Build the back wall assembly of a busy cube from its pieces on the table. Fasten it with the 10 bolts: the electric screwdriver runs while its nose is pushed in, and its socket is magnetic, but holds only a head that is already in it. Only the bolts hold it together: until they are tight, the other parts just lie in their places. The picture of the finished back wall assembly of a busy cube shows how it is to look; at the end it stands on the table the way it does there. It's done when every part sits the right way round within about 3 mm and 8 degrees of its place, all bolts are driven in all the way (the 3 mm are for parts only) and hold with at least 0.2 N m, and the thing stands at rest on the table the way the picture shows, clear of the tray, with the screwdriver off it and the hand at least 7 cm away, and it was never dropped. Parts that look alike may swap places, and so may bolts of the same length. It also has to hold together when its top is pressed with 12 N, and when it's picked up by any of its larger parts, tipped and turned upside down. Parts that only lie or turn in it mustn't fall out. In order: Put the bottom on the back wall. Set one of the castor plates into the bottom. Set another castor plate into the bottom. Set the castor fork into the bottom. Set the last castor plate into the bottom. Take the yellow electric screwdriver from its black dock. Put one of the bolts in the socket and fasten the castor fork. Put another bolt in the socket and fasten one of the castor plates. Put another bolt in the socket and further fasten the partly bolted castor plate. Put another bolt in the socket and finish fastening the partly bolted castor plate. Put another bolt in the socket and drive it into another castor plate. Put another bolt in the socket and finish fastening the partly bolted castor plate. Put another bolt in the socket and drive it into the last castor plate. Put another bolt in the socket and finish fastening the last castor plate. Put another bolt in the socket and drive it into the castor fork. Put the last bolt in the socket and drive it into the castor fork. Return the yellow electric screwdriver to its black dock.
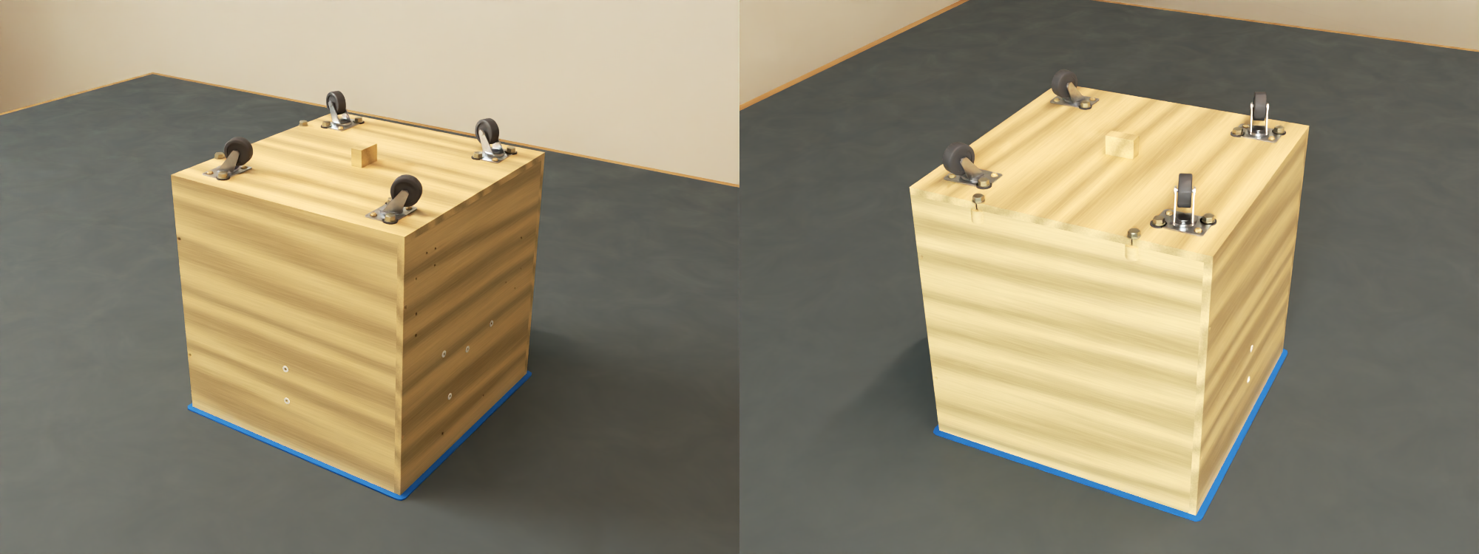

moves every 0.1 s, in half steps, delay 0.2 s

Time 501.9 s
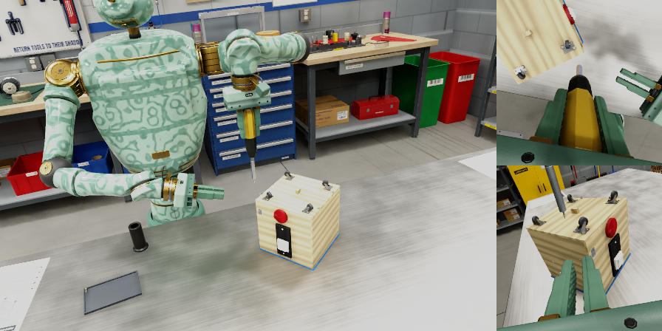C527 R469629464595530507507503400009e348609480 L498589468498600500404498471028e533547529

R395540466500504546500 L607500506
R394538465500504546500 L607502506
R394538463502504547500 L608506504
R394540463502504547500 L604510503
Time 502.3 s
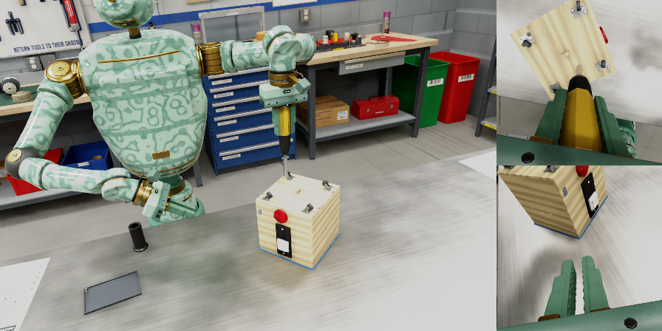C527 R448638457581559506503507400009e334596472 L522589468498600500404498472028e537549537

R394540463500504546500 L589516502
R392540463500504548500 L565522501
R394542465498506547500 L537526501
R395542466498506547500 L515522500
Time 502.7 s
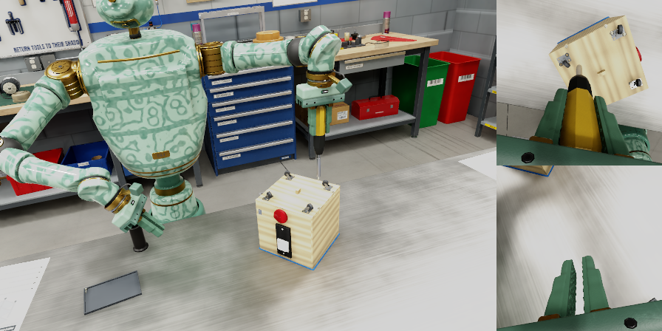C527 R425647449557582505496508400009e326586469 L544592468498600499404498471028e538552539

R396542464498506546500e503474490 L503514499
R394544463498506546500 Le499512497
R396548464497506543500
R406550467498506535500 L497498501
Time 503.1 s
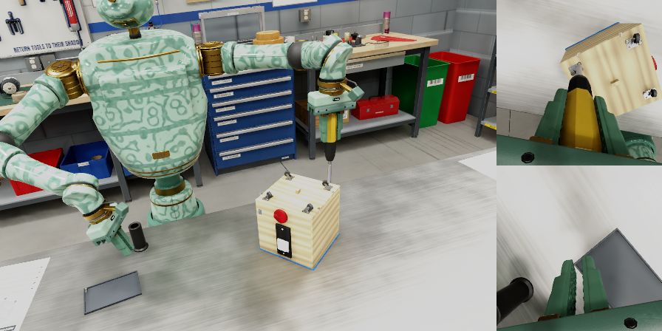C527 R403657441527596502490505401009e325581468 L549597468498600499404498471028e538554539

R420544469496504526500
R439532479498500514500
R462520488500500506500
R483508495499500502500
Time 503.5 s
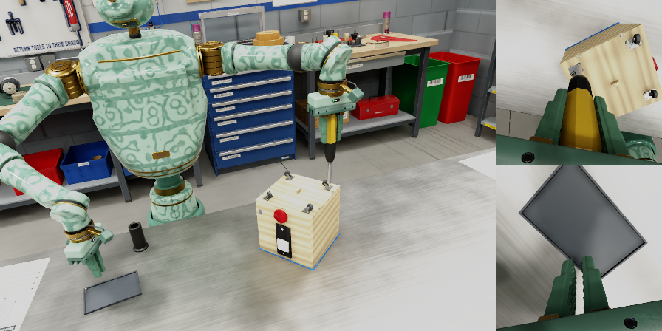C527 R383667434502600500485500401009e325581468 L549597468498600499404498471028e538556539

hold
hold
hold
hold
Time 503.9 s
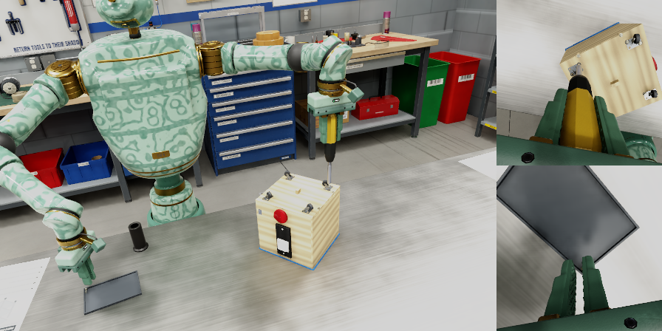C527 R378670432499600499485499401009e324582468 L549597468498600499404498471028e538556539

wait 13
L497500501
L497502501
L499504502
L499506502
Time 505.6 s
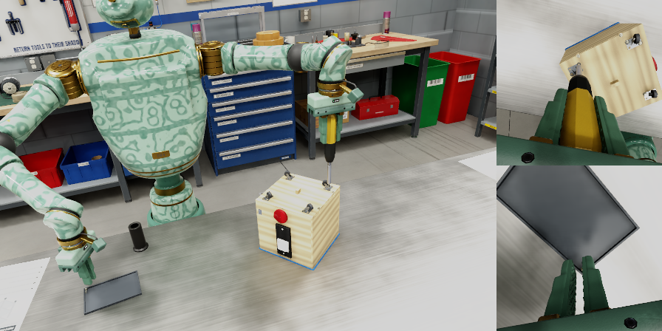C527 R378670432499600499485499401009e324582468 L549598468499600499404498471028e538556539

L499506502
L499506502
L499506502
L499508502
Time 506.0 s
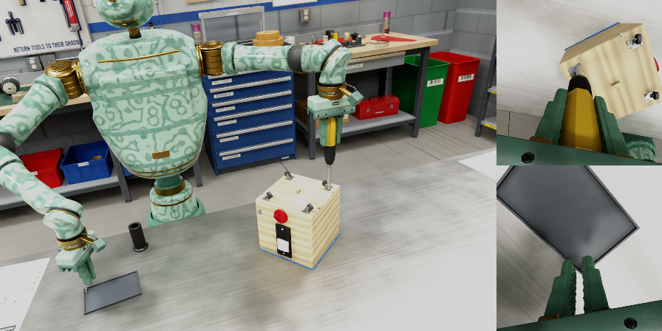C527 R378670432499600499485499401009e324582468 L549600468498600499404498471028e538557539

L499508502
L499506502
L499504502
L499496502
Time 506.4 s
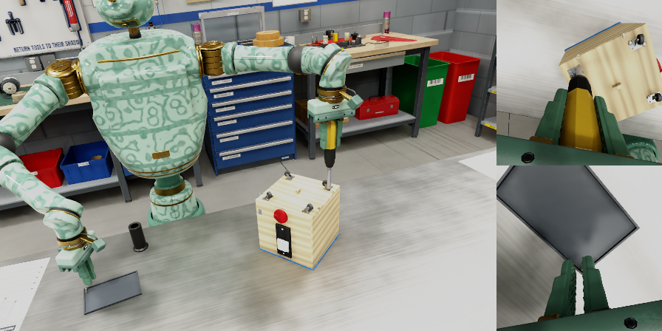C527 R378670432499600499485499401009e324582468 L549602468498600499404498471028e538558539

hold
hold
hold
hold
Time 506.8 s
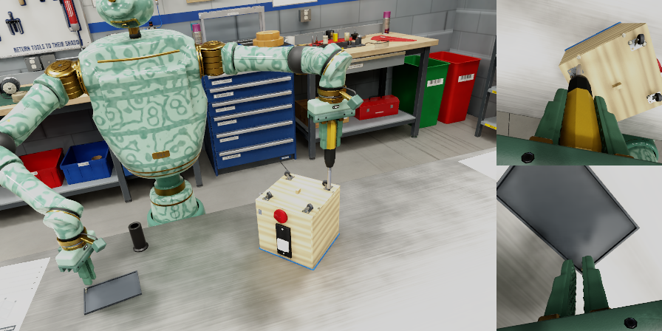C527 R378670432499600499485499401009e324582468 L549602468498600499404498471028e538558540

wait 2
L499504502
L499510502
L499516502
L501514503
L501508503
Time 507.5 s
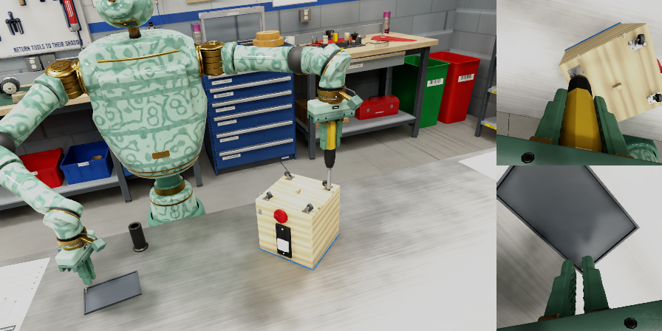C527 R378670432499600499485499401009e324582468 L549602468499600499404498471028e539558540

L499506504
L497508501
L498508499
hold
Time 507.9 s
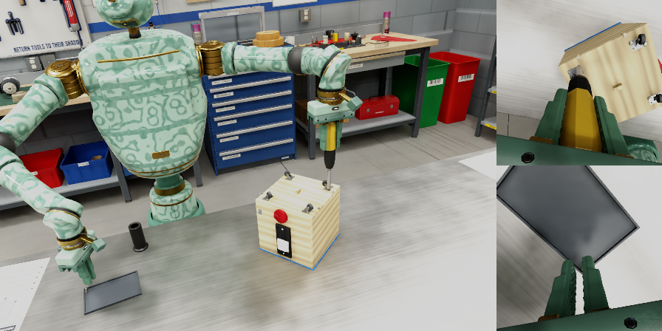C527 R378670432499600499485499401009e324582468 L549603468499600499404498471028e539558540

L501508498
L502508501
L503506503
L501506503
